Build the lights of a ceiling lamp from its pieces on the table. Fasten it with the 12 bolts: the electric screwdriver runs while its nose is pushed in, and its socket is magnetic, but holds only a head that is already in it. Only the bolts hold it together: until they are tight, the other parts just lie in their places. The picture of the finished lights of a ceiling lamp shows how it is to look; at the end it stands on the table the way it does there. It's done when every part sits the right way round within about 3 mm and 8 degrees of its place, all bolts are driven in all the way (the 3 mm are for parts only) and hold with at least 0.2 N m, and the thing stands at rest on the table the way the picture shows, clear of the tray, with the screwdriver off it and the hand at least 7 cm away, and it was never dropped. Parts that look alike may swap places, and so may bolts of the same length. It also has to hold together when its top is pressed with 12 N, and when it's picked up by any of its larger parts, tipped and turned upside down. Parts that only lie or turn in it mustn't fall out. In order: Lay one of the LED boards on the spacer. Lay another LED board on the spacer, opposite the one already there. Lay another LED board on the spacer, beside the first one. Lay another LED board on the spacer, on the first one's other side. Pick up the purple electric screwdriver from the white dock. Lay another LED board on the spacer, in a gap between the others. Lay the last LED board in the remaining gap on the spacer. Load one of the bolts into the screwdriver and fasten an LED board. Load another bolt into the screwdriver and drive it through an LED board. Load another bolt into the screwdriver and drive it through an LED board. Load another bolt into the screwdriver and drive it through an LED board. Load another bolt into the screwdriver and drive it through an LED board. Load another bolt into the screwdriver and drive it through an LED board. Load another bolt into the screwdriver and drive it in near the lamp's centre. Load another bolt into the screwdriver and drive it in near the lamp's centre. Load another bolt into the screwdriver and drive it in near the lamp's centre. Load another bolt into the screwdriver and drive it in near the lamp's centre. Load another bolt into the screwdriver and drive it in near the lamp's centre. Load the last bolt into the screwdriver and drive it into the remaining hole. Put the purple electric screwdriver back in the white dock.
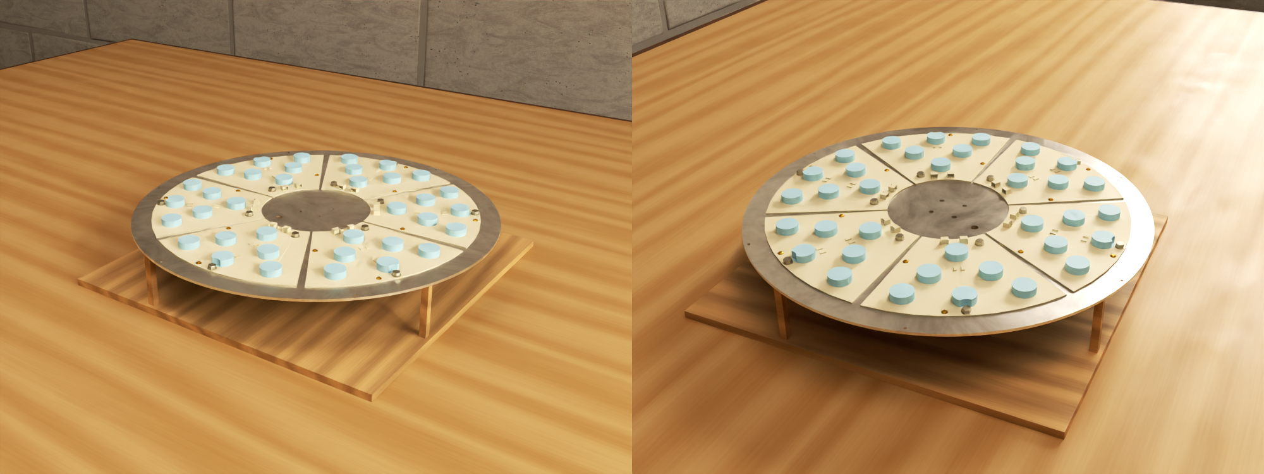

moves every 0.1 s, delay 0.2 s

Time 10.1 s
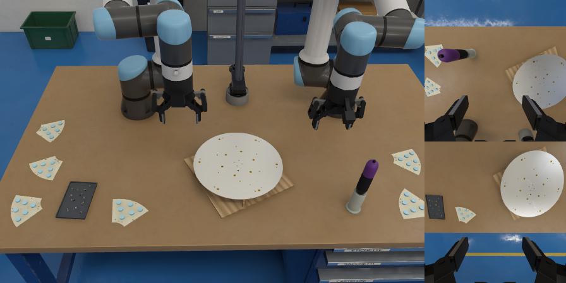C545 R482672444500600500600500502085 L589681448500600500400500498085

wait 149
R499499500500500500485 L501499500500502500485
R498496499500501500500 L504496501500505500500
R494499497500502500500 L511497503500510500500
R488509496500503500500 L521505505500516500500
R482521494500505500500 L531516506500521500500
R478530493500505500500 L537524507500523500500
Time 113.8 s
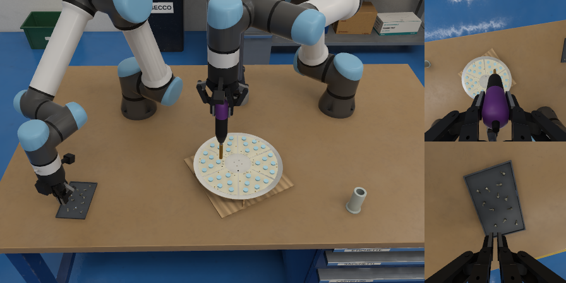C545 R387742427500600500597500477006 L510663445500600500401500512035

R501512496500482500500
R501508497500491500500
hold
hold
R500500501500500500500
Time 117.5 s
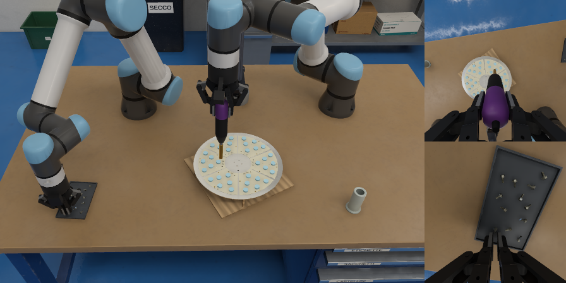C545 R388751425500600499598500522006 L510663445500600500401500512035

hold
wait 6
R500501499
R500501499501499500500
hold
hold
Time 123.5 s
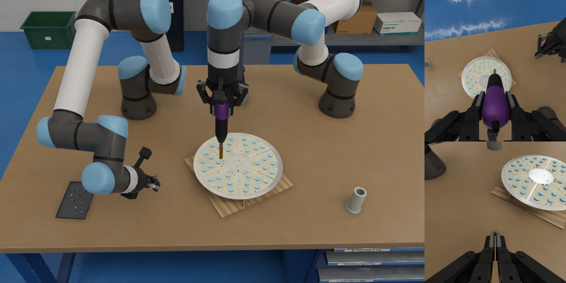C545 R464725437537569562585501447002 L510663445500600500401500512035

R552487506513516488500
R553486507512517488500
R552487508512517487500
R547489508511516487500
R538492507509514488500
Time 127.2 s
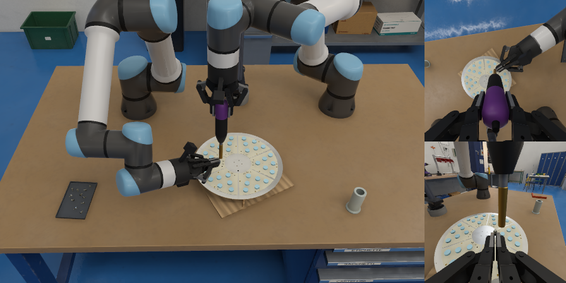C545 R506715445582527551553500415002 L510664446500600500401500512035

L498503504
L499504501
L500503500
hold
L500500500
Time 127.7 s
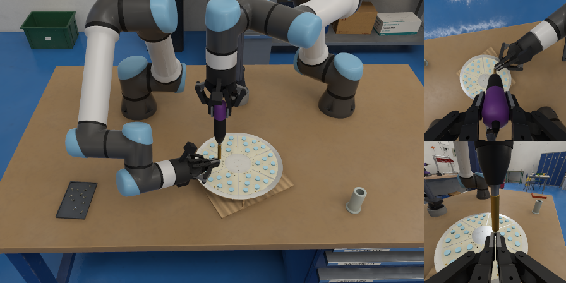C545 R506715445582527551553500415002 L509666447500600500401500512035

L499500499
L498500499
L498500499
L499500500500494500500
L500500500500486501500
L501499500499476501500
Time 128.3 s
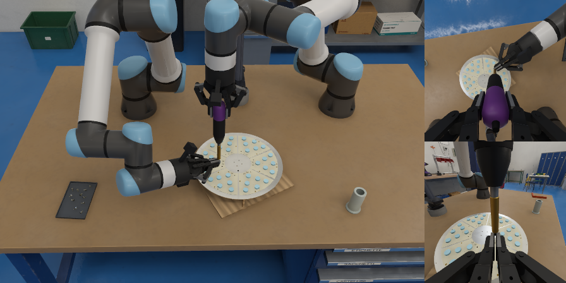C545 R506715445582527551553500415002 L508667447500600500401500511035

L500499500500467500500
L500499500500463500500
L500499500500462500500
L500499500500462500500
L500499500500462500500
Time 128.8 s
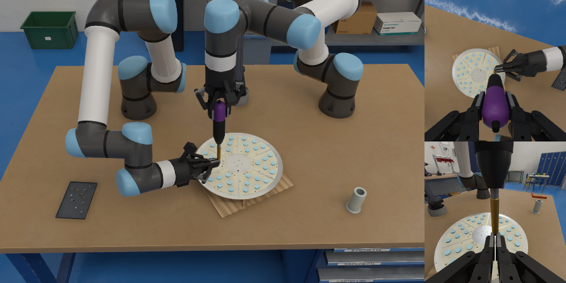C545 R506715445582527551553500415002 L509667447500600500410499456035

L500499500500462500500
L500499500500462500500
L501500500500474500500
L501499501500489500500
hold
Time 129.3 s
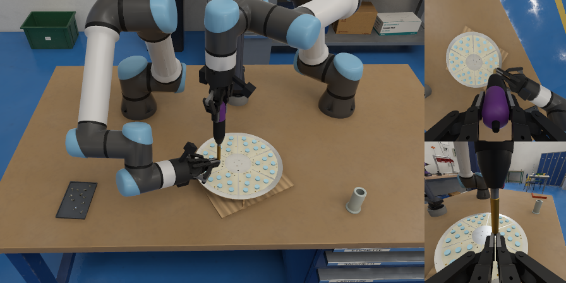C545 R506715445582527551553500415002 L509667447500600499460499408035

L500499500501500500500
hold
hold
hold
hold
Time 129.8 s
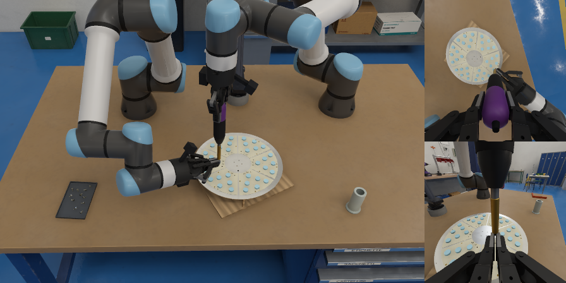C545 R506715445582527551553500415002 L509667447500600499465499406035

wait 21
R500500500500501500514
R500500500500501500508
hold
L500499500
R499501499 L500498500
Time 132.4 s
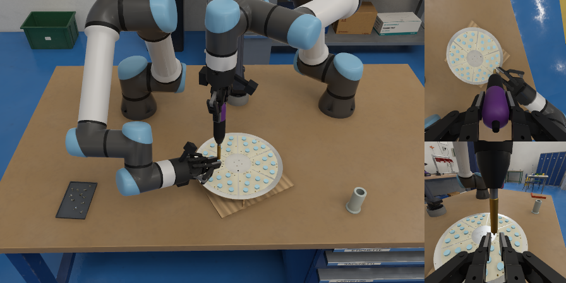C545 R506715445582527550552500415014 L509667447500600500465500407035

R495504497 L500493500
R489507495 L501489500
R478511493498501502500 L507491499
R467515492497502505500 L514499497
R457515492495504509500 L524511495
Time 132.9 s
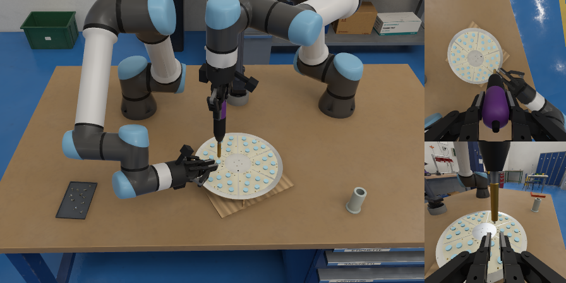C545 R501718443582529549551500414014 L510664447500600500465499407035

R451514493493505513494 L532520494
R448513495492506516500 L538527492
R447513497492507517500 L539530491
R447512497491508518500 L540531492
R447513497492507518500 L539530493
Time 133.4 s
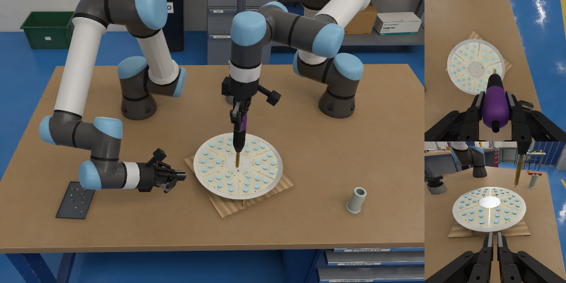C545 R474726439577552536542500409006 L528676443499600500465500407035

R447512498493507519500 L532528495
R448512497493507519500 L522525496
R448511496493507519500 L512518498
R448512497494507519500 L504511500
R447511497495507519500 L501504500
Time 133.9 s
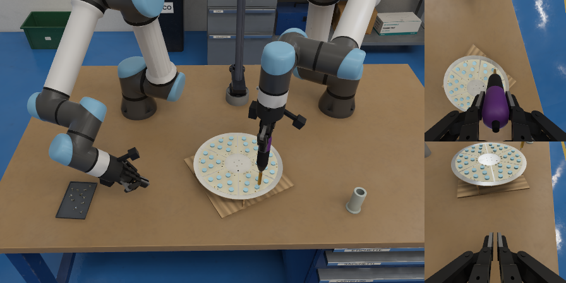C545 R444733437559579517529499404006 L543692440499600500465500406035

R446512497496508520500
R446512497496508520500
R447512497496507520500
R447512497497507520500
R449512496498507520500
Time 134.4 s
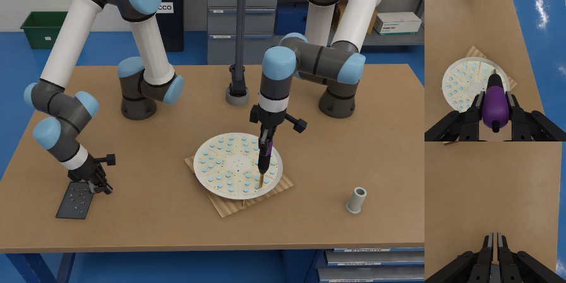C545 R415739436531595504515499401006 L543693440500600500464500407035

R458514498498507518500
R469516499499506516500
R480515499499504512500
R491511500499502507500
R498505500
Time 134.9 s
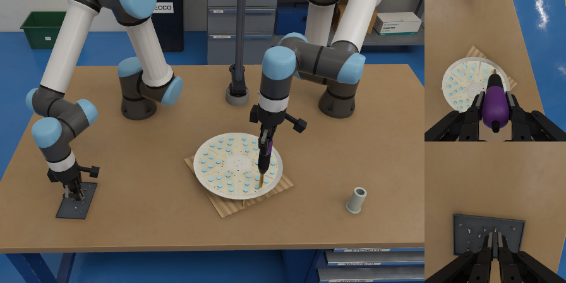C545 R394746434503600499504499400006 L543693440500600500464500407035

R500502500
R500500500500500501500 L500499500
hold
hold
hold
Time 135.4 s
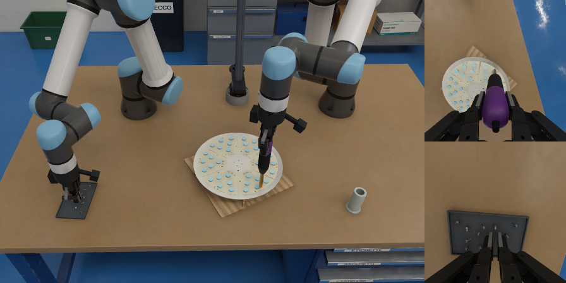C545 R394748435500600499503499400006 L543693440500600500465500407035

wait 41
R500501500 L499499500
R500503499 L499501499
R500505499501501500500 L498502499
R500506500 L498503499
R500506500500501500500 L498502499
R500505500 L500503500
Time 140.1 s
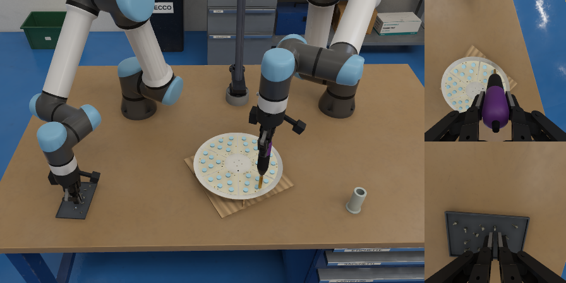C545 R394750434500600500502500400006 L542694440500600500465500407035

R500504500 L500502500
R500503500 L500501500
L500501500
hold
hold
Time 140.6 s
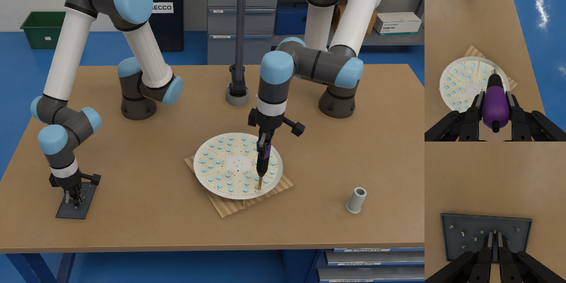C545 R394752434500600500501500400006 L542696440500600500464500407035

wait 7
L500500500
L500503500
L500505500
L500506500
L500505500
R500501500
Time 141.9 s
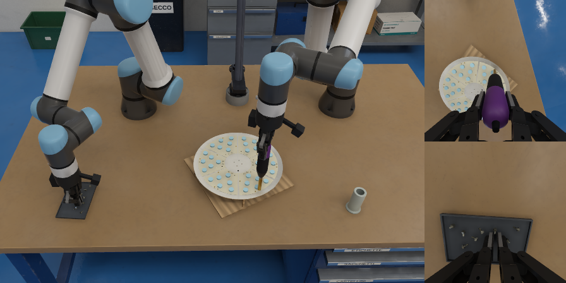C545 R394752434500600500501500400006 L542697440500600500465500407035

L500504500
L500505500
hold
hold
hold
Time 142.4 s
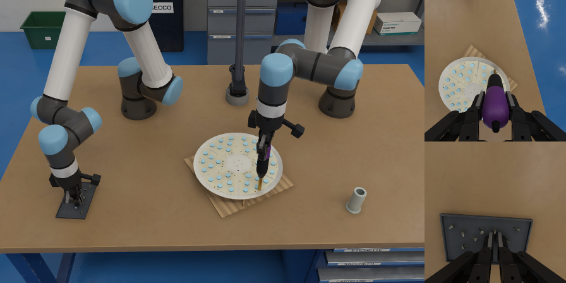C545 R394752434500600500501500400006 L542697440500600500465500407035

L500505500
hold
hold
L500505500
hold
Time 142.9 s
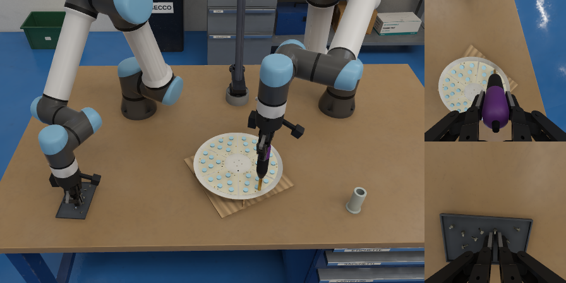C545 R394752434500600500501500400006 L542697440500600500465500406035

hold
hold
L500505500
hold
hold
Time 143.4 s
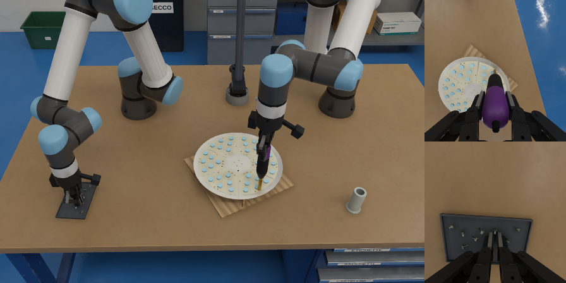C545 R394752434500600500501500400006 L542698440500600500465500406035

hold
hold
L500505500
hold
hold
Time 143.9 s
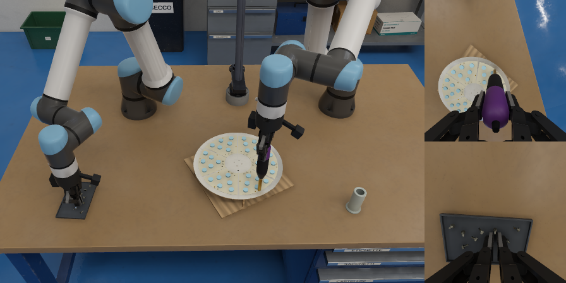C545 R394752434500600500501500400006 L542698440500600500465500406035

hold
hold
hold
hold
L500505500
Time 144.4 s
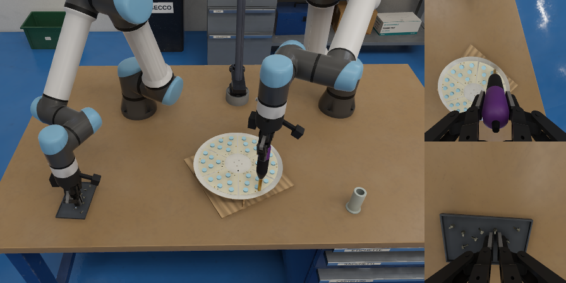C545 R394752434500600500501500400006 L542698440500600500465500406035

hold
hold
hold
hold
hold
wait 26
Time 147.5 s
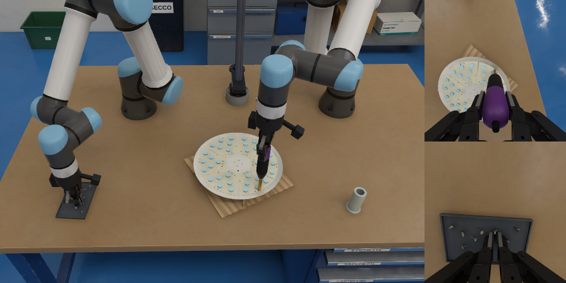C545 R394752434500600500501500400006 L542698440500600500465500407035

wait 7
L500503500
R500500501 L500501500
R501500501 L500499500500499500500
R502500501 L500499500500498500500
R502500502 L500499501
R502500502 L500498501500498500500
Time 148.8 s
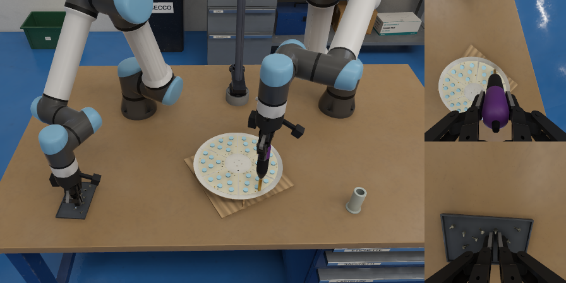C545 R394752435500600500501500400006 L542697440500600500465500406035

L500497500
R500500500500500500494 L500496500500500500500
L500495500
L500494500
hold
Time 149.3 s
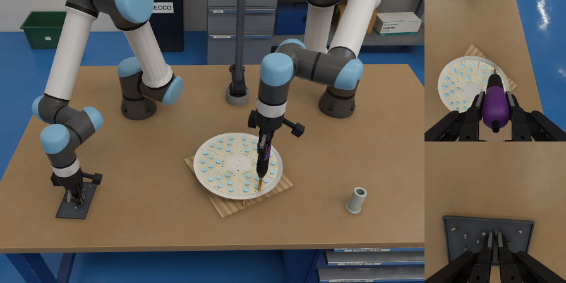C545 R395752435500600500501500400002 L542697440500600499467499406035

hold
hold
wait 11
R501496500 L499495500
R501491500 L498488500
R508485500501499498500 L492478501
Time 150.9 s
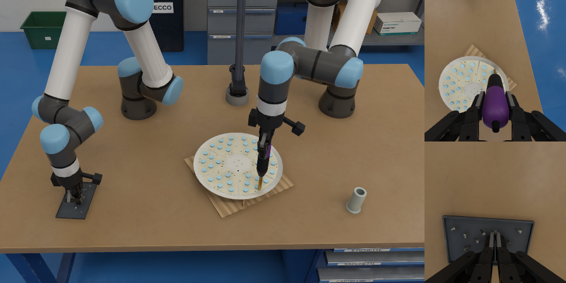C545 R395751435500600500501500400002 L542695440500600500467500406035

R518482501501498495500 L484469503
R531481502500497491500 L475464505
R541482502501495487500 L469462505500501501500
R547484502502494484500 L464464506
R549486502502494483500 L462465506
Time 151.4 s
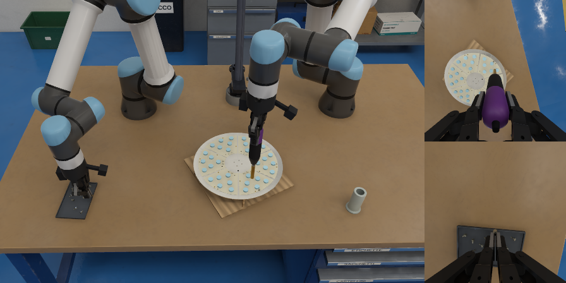C545 R408742436512599501507500400002 L531679442500600499466499406035

R551485503502493482500 L463467506500501500500
R550486503503493482500 L467470505
R550486503503493482500 L474479504
R550486503503493482500 L481488503
R549485503504493482500 L488497502
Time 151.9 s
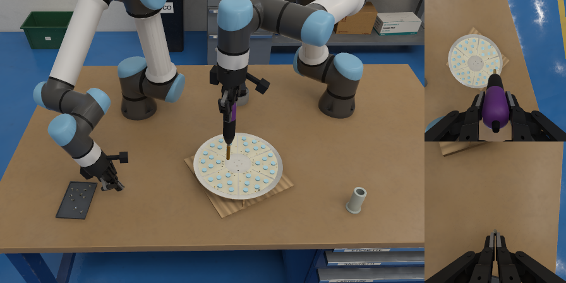C545 R435735438540591509520501402002 L513662445500600499465499406035

R549485503505493483500 L494504501
R549486502505494483500 L498506500
R550486503505494483500
R549486503506493483500
R549486503506493483500
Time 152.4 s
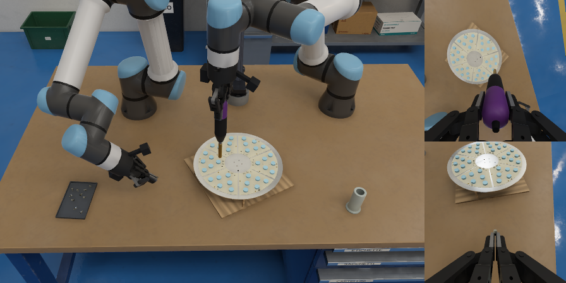C545 R462727439564574522532500405002 L510664445499600499465499406035

R549486503507494483500
R548486504507494483500
R548486504507493483500
R547486504508493484500
R542489504508494485500
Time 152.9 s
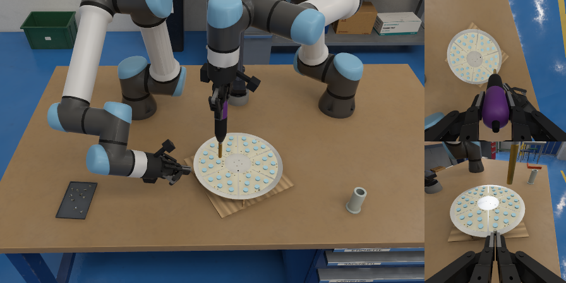C545 R489719442578549539544500410002 L510663445499600499465499406035

R535493505507495487500
R525496505506496490500
R516498504504498493500
R507500503502499496500
R502500501
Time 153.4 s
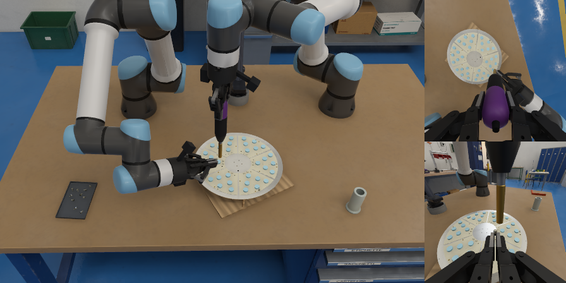C545 R506715445582528550552500415002 L510663445499600499465499406035

hold
R500500499
hold
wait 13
L499500502
L499502503
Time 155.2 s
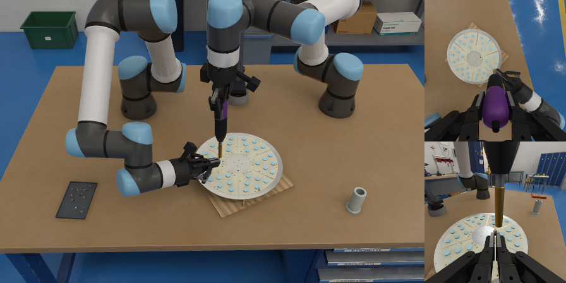C545 R506715445582527550552500415002 L510663445499600499465499406035

L499503503
L499503503
L499503502
L500502500
L501501500
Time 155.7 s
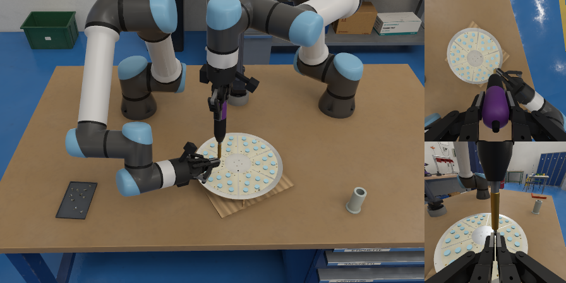C545 R506715445582527550552500415002 L509665447499600499465499406035

L500500500
R500499500 L499500500
L498500499
hold
L499500499500504500500
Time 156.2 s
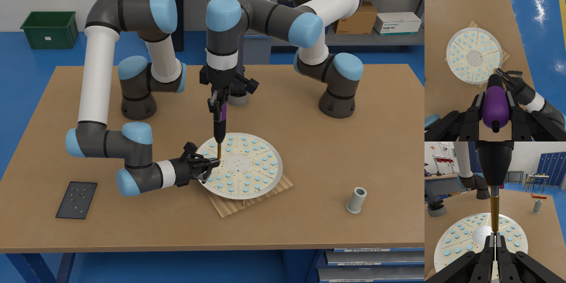C545 R506715445582527550552500415002 L509666447499600499465499406035

L500500500499511501500
L500500501499520501500
L500500500500529500500
L500500500500536500500
L500501500500538500500
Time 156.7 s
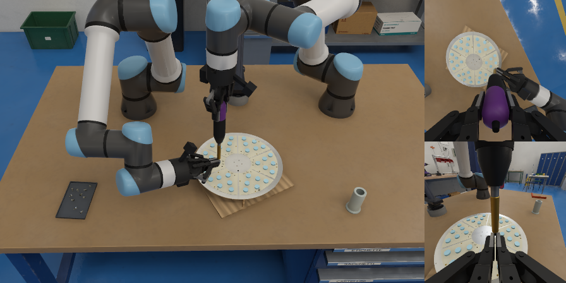C545 R506715445582527550552500415002 L509666447500600499439499421035

L500500501499538500500
L500501501499538500500
L500500500499539500500
L500500500500539500500
L500500500500531500500
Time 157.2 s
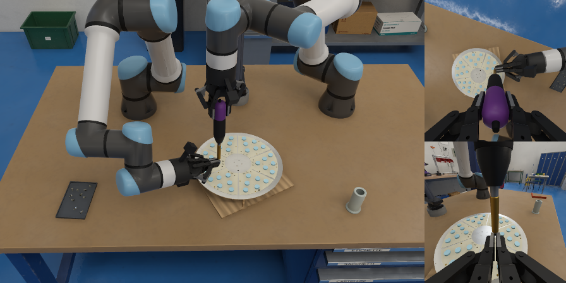C545 R506715445582527550552500415002 L509666447499600499402499482035

L500500500499516501500
hold
hold
L499499500500500500500
hold
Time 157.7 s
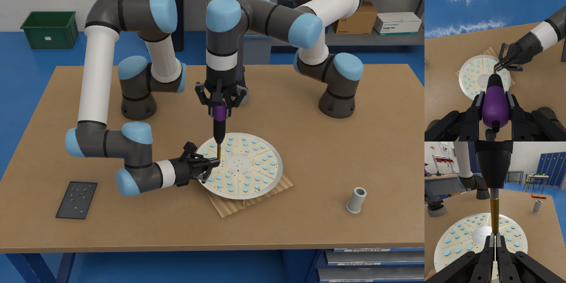C545 R506715445582527550552500415002 L509667447499600500401499511035

L500499500
hold
hold
hold
hold
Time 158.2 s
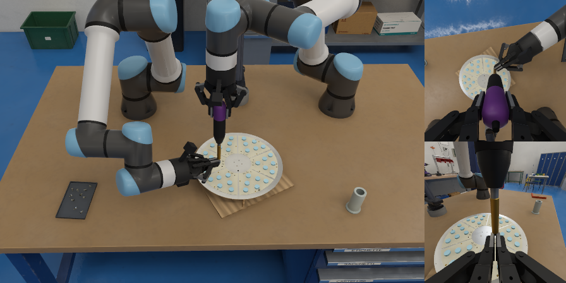C545 R506715445582527550552500415002 L509667447499600500401499511035

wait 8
L500499500499500501500
hold
hold
hold
R500501501500500500514
R500501501500500500508
hold
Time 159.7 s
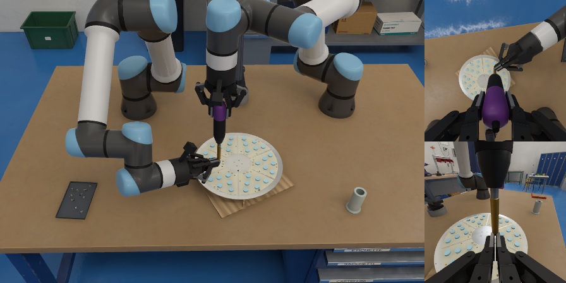C545 R506715445582527550552500415003 L509667447499600500401499511035

hold
R500500499 L500498500
R497503497 L500493500
R491507495 L501488501
R481510493499499502500 L506487503
